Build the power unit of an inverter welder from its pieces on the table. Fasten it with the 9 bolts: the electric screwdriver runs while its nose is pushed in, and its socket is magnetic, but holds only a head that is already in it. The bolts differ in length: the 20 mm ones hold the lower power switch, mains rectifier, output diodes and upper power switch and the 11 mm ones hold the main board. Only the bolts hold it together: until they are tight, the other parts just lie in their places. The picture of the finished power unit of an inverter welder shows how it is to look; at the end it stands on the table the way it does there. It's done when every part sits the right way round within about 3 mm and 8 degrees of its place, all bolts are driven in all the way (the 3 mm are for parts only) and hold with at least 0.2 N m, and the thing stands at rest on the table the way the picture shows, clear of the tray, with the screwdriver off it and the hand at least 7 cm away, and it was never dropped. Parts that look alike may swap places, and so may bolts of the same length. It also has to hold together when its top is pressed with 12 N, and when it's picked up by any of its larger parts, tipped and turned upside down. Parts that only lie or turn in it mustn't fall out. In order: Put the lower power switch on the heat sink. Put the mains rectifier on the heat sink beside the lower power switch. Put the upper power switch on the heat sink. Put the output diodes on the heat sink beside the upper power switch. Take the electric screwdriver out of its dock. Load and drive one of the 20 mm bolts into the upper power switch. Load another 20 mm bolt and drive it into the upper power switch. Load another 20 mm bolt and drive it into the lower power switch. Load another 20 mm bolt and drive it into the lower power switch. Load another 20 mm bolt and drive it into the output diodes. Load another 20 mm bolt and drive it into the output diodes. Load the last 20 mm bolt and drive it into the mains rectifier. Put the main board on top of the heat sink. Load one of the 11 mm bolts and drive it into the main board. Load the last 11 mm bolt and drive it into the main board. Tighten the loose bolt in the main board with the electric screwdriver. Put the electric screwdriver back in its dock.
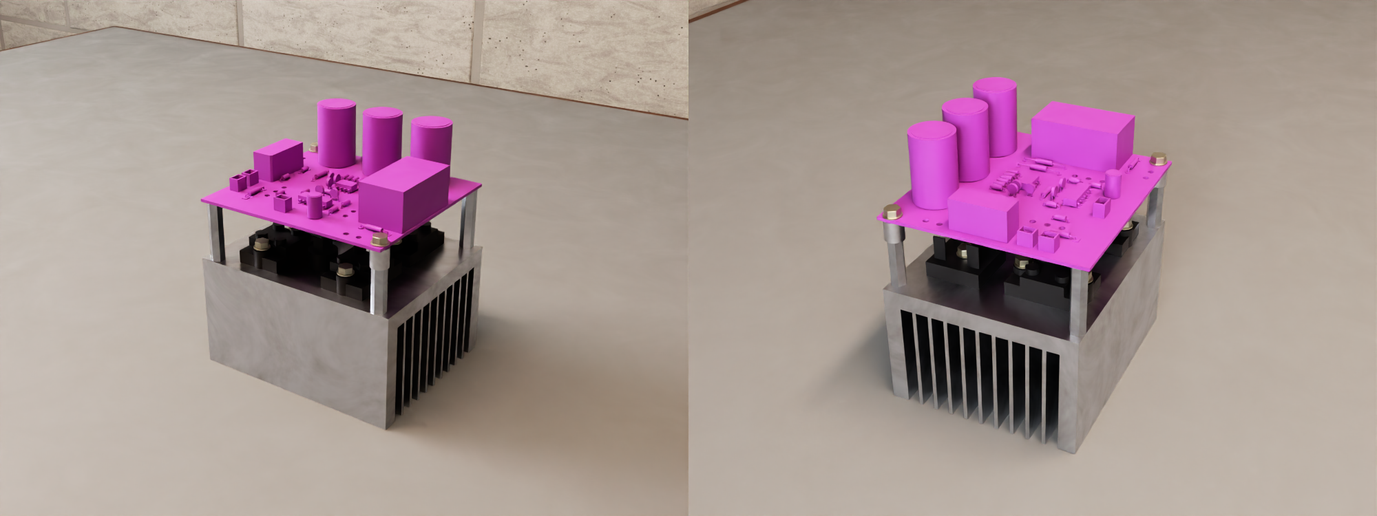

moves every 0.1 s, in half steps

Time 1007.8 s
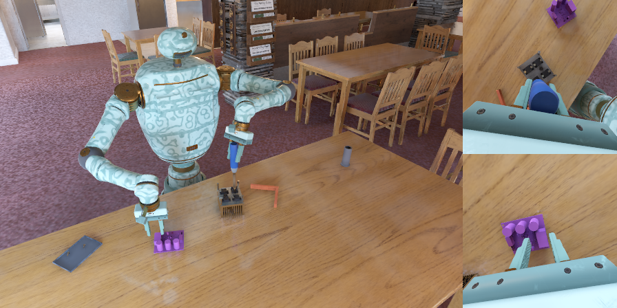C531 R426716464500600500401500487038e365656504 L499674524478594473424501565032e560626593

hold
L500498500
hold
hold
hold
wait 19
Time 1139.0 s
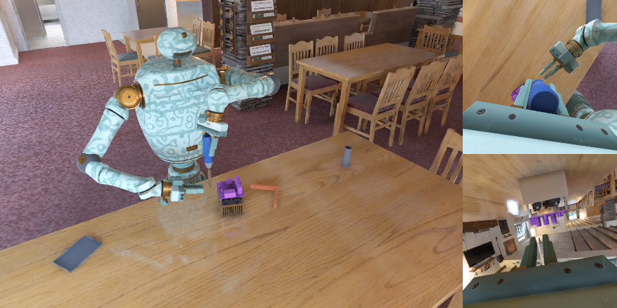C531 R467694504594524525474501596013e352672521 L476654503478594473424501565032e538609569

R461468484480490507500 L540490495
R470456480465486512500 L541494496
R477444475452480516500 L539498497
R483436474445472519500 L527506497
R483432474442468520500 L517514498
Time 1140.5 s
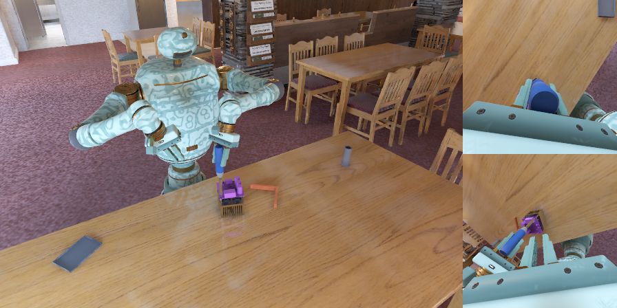C531 R453648484540589522410542494013e368629495 L485664502478594473424501565032e543617572

R496484495493488505500
hold
R499498502 L499498502
hold
hold
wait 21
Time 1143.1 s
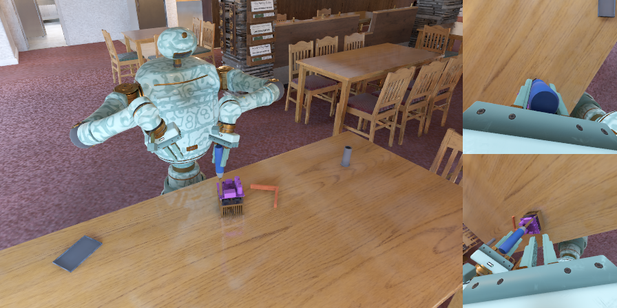C531 R452646484537590521409540488013e370626494 L485664502478594473424501565032e543617572

hold
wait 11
L499500502
L499504502
L499506502
L499506502
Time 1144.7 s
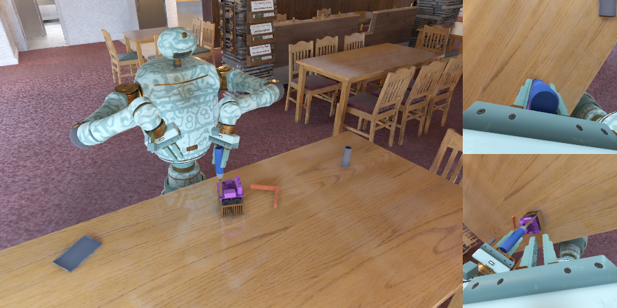C531 R452646484537590521409540488013e370626494 L485666502478594473424501565032e543618572

L499506502
L501508503
L501508503
L499506502
L499504502
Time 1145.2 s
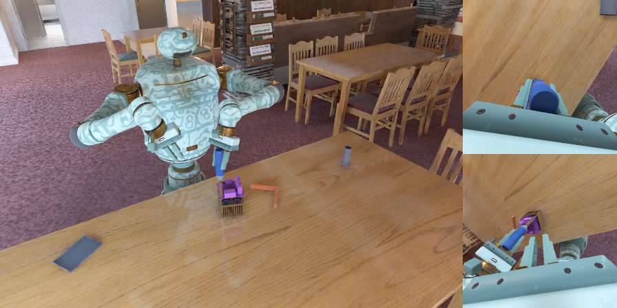C531 R452646484537590521409540488013e370626494 L485668502478594473424501565032e543620572

L499498502
hold
hold
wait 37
L500500500
L500504500
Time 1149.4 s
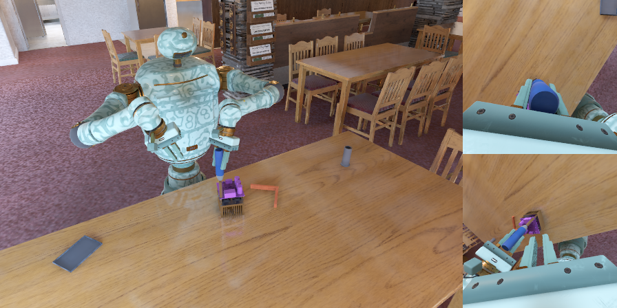C531 R452646484537590521409540488013e370626494 L485668502478594473424501565032e543620572

L499508502
L499510502500500500500
hold
L500508500
hold
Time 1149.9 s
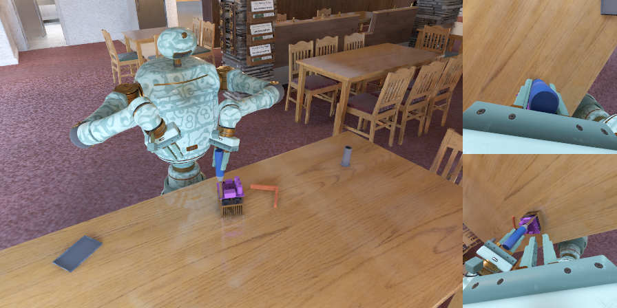C531 R452646484537590521409540488013e370626494 L485669501478594472424501564032e543620572

L499510502
hold
hold
L501510503
hold
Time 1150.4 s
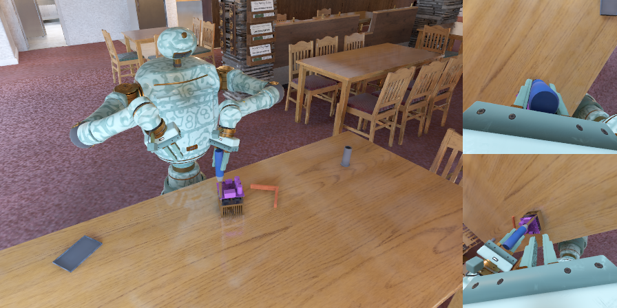C531 R452646484537590521409540488013e370626494 L485669502478593472424501564032e544620573

hold
L500512500
hold
hold
L501510503
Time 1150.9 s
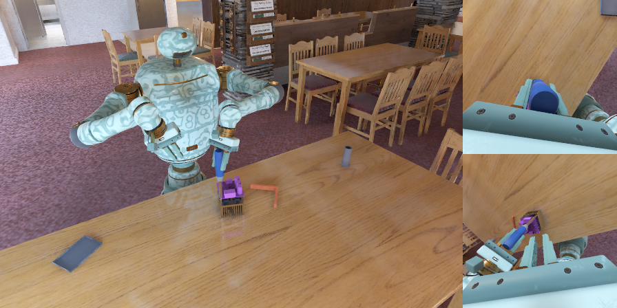C531 R452646484537590521409540488013e370626494 L485669502478594472424501564032e543620572

hold
hold
hold
L500512500
hold
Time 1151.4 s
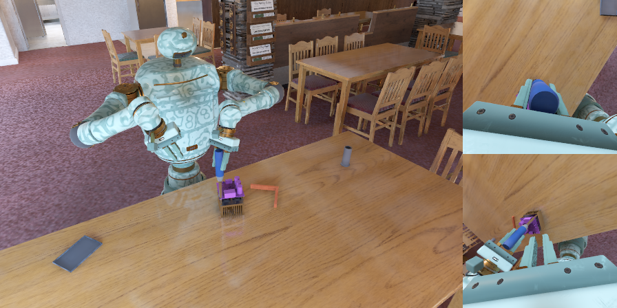C531 R452645484537590521409540488013e370626494 L485669502478593472424501564032e544620573

hold
hold
hold
L501510503
hold
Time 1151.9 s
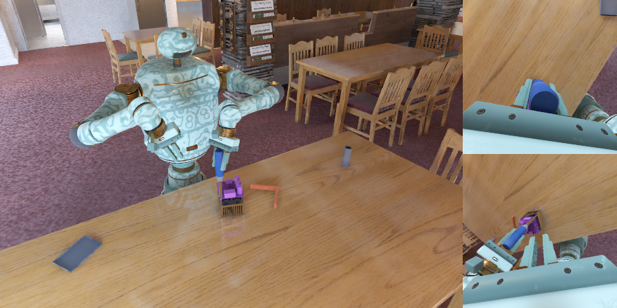C531 R452646484537590521409540488013e370626494 L485669502478593472424501564032e543620573

hold
L500512500
hold
hold
L501512503
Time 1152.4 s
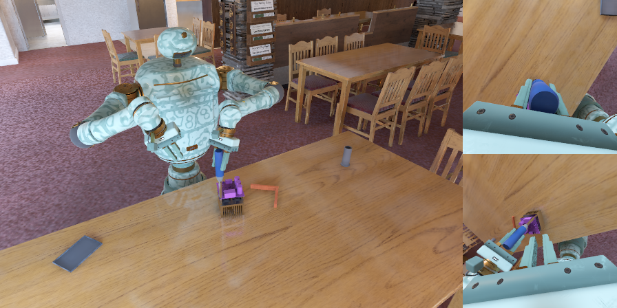C531 R452646484537590521409540488013e370626494 L485669502478594472424501564032e543620572

hold
hold
L502510501
hold
hold
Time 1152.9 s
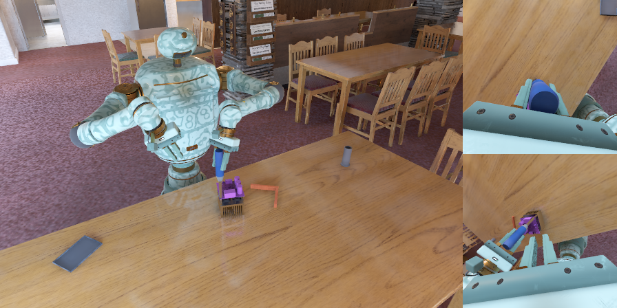C531 R452646484537590521409540488013e370626494 L485669502478594473424501564032e544620573

hold
L500510500
hold
hold
Le498518499
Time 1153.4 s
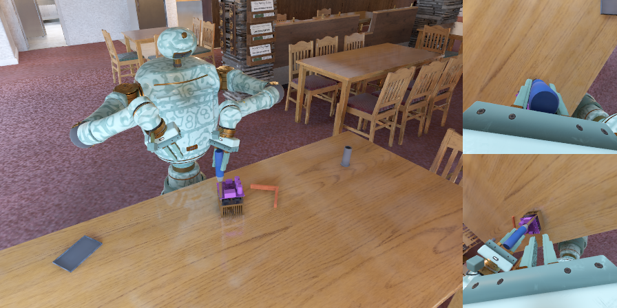C531 R452645484537590521409540488013e370626494 L485669502478594473424501564032e543621572

hold
hold
hold
L500508500
L500510500
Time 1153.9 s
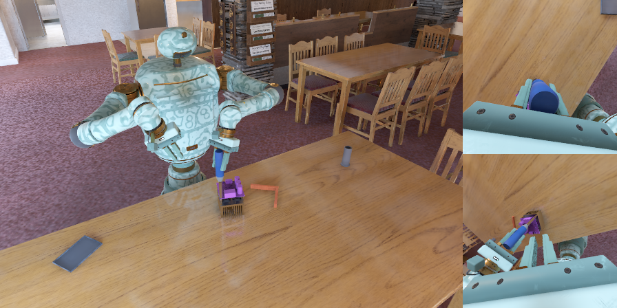C531 R452646484537590521409540488013e370626494 L485669502478594473424501564032e543622572

hold
L500510500
hold
L500510500
hold
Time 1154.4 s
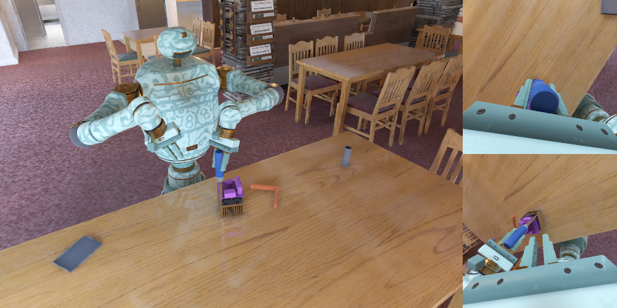C531 R452645484537590521409540488013e370626494 L485670502478594473424501564032e543623572

L500510500
L500512500
hold
hold
L500510500
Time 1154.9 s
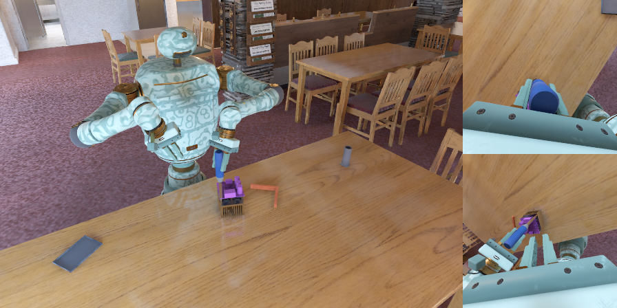C531 R452645484537590521409540488013e370626494 L485670502478594473424501564032e543623572

hold
L500510500
hold
L500512500
hold
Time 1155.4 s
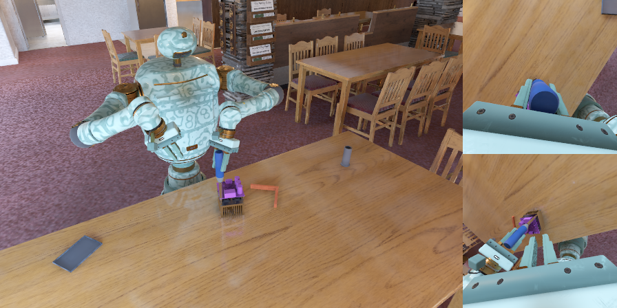C531 R452645484537590521409540488013e370626494 L485670502478594473423501564032e543623572

hold
hold
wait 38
L500506500
L500498500
L500484500
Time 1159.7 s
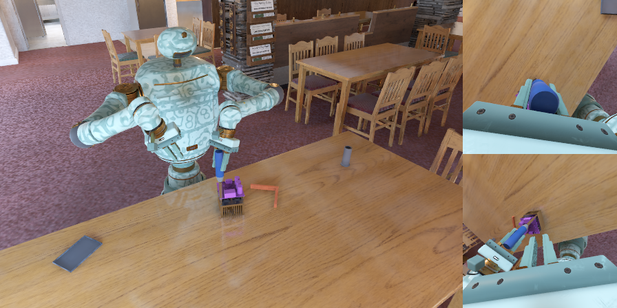C531 R452646484537590521409540488013e370626494 L485669502478594473424500564032e543622572

L500470500
L501454503
L500444504
L507448516
L516458528
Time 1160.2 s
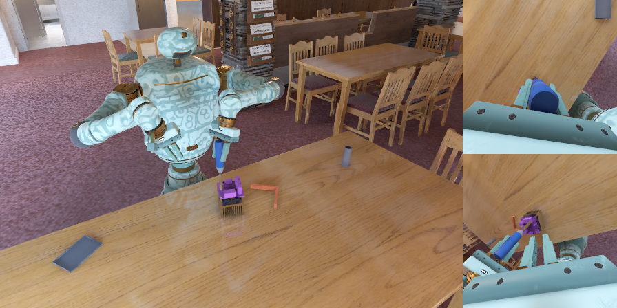C531 R452646483537590521409540488013e370626494 L486658503478594473424501564032e544616573

L531470546
L542480563
L548488576
L550492582
L547496578
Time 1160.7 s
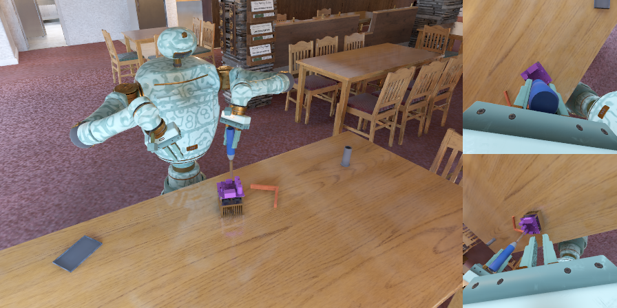C531 R452646484537590521409540488013e370626494 L498654521478594472424501564032e556613587

L543502571
L531514555
L522528538
L511538520
L504542509
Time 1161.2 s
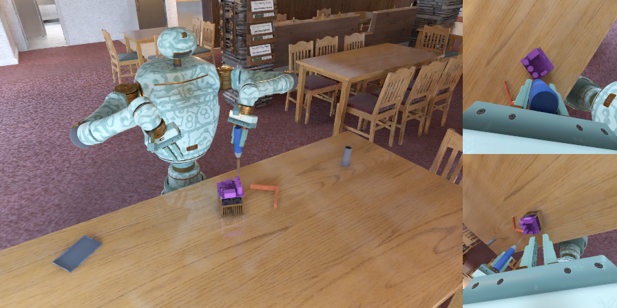C531 R452646484537590521409540488013e370626494 L504661531478594473424501564032e563617600

L500534504
L499522502
L499512502
hold
hold
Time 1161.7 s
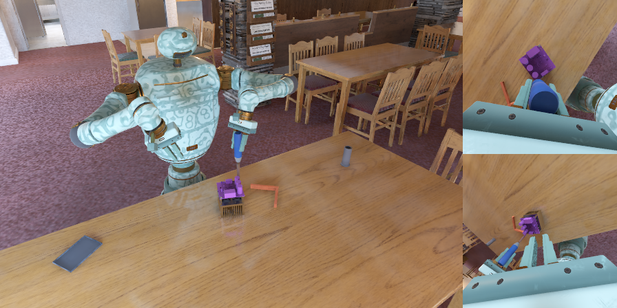C531 R452646484537590521409540488013e370626494 L504666531478594473424501565032e563621600

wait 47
L500502500
L500504500
L499506502
L499506502
L499508502
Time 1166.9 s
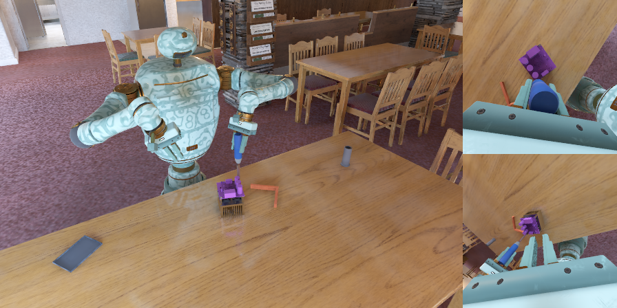C531 R452646484537590521409540488013e370626494 L504667531478594473424501565032e563622600

L499506502
L499508502
L499510502
L500512500
L500512500
